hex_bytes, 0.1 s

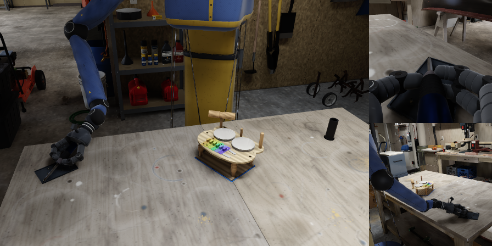R -518 758 994, -42 35 -84, -89 0 45, 14, tips 0 -21 157, 15 15 159, -15 16 160. Base. Camera 793, 0 50 87, 100 0 0

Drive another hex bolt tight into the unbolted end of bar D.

8007F9803800800800FF0800800800800800800800800800800800800
